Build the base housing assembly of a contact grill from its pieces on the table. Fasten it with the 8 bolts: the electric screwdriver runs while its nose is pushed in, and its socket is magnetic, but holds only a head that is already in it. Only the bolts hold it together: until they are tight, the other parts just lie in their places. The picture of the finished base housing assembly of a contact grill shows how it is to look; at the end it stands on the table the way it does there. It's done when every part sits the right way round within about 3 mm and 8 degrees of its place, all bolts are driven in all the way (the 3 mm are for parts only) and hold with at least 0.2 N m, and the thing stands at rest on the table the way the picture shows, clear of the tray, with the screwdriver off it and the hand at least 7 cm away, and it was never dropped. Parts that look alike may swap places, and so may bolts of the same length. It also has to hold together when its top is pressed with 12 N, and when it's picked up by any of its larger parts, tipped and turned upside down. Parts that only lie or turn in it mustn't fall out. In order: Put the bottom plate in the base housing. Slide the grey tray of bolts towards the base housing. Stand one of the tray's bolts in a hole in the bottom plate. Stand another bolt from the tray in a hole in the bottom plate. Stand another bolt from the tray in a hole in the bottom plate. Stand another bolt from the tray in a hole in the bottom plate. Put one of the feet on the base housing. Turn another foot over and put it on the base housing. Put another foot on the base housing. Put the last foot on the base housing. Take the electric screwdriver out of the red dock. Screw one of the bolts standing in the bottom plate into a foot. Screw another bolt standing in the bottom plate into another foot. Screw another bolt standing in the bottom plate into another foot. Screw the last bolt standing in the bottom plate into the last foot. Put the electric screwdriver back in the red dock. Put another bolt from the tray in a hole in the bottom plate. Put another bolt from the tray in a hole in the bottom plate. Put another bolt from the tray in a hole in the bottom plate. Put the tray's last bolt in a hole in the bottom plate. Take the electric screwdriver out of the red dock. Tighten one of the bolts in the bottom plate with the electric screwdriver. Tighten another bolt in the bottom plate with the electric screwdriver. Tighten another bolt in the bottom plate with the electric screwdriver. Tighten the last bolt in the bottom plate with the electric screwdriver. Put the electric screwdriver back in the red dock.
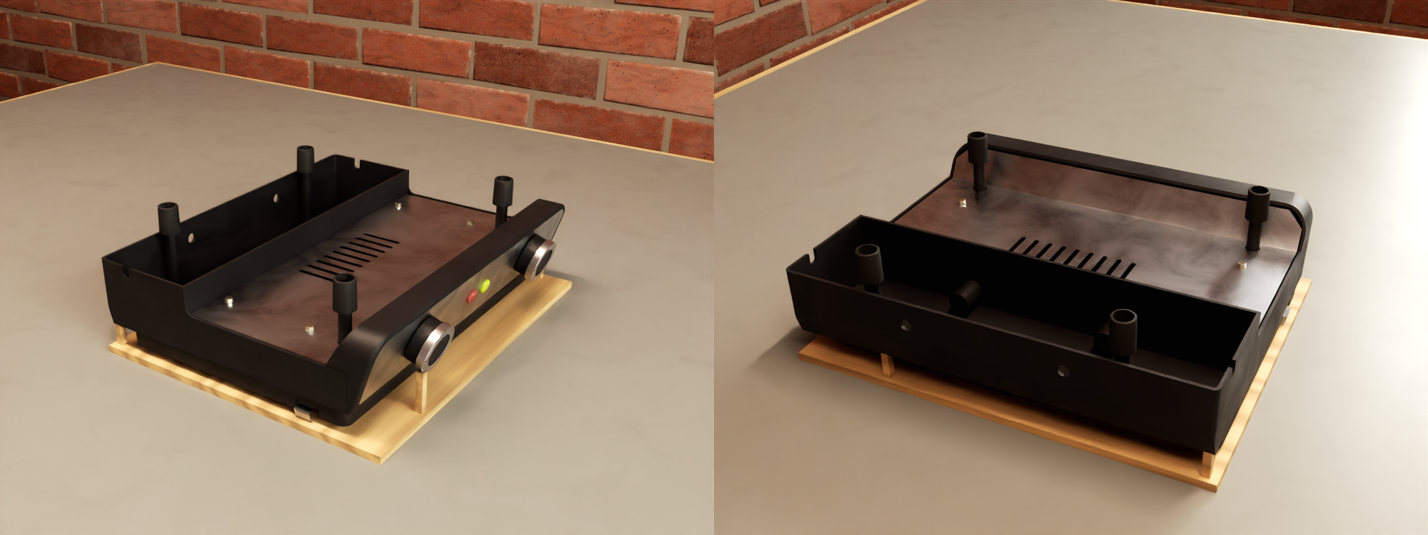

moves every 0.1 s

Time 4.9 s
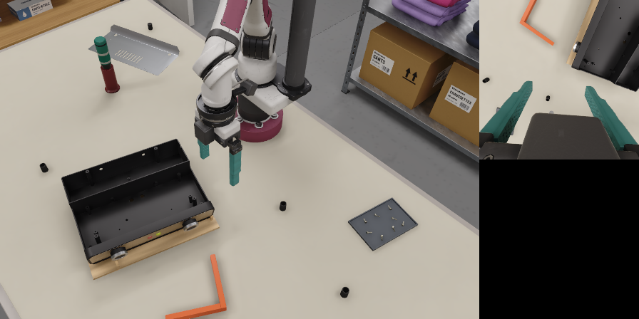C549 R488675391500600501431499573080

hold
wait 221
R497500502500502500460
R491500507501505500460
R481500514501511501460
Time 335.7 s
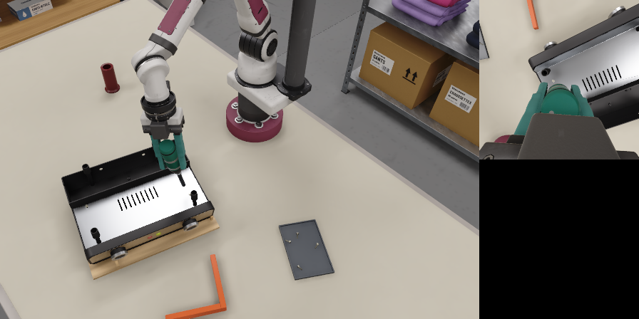C549 R461697411508599485401509509035

R495500498503530498500
R495500499503529497500
R496500499502528497500
R496499499501526497500
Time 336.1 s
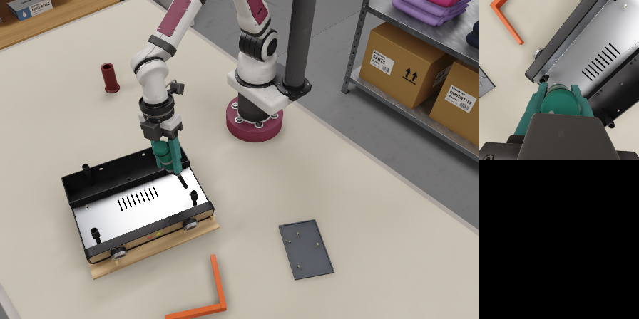C549 R459698410505599486413512548035

R497499499501520498500
R497499499501513499500
hold
R500499500500502500500
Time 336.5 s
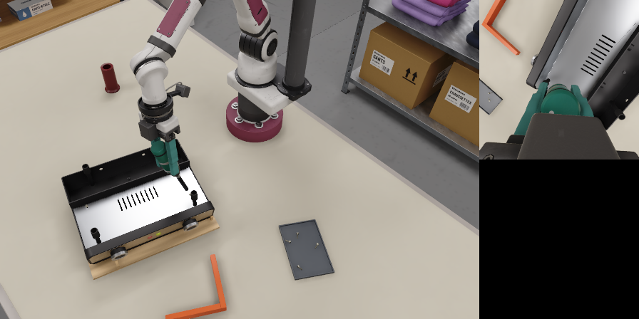C549 R458698409504599486422512562035

hold
hold
hold
hold
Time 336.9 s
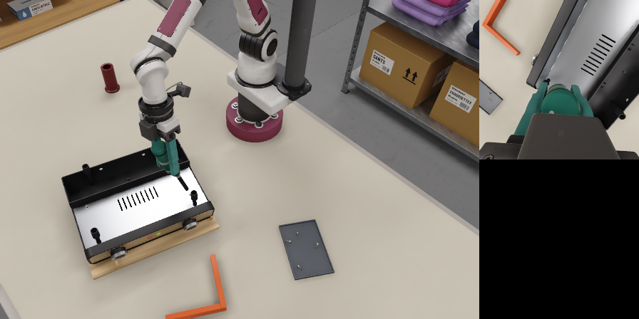C549 R458697409504599486422512562035

hold
hold
hold
hold
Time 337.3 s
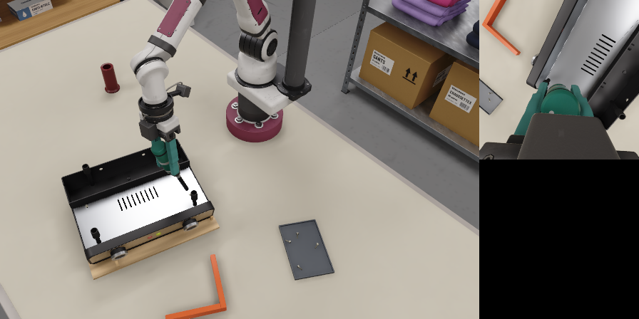C549 R458697409504599486422512562035

hold
hold
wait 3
R500500500
R500504501
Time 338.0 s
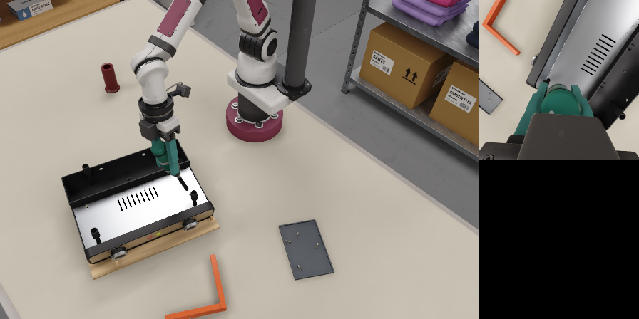C549 R458698409504599486422512562035

R502509501
R502511501
R502509501
R501506502
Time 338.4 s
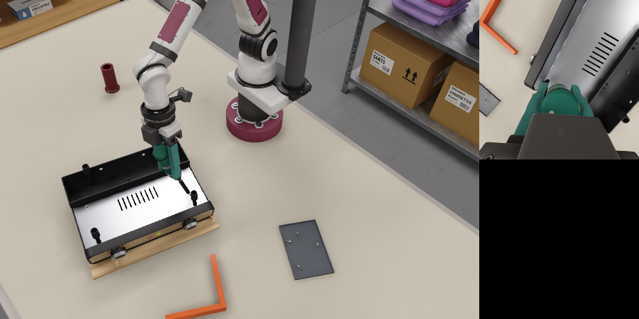C549 R459702410504599486422512562035

R501505502
R501502501
R502500500
R502500500
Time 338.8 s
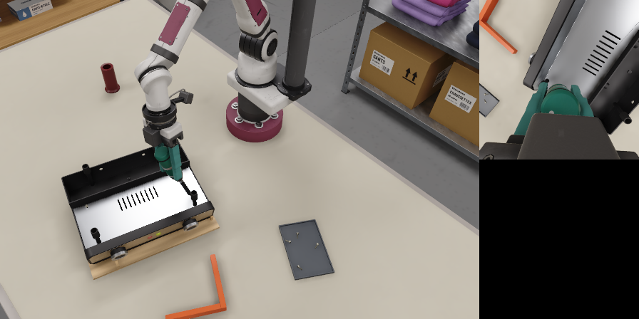C549 R459703410504599485422513562035

R502500501
R506498502498497504500
R510497503495493509500
R512496504494489512500
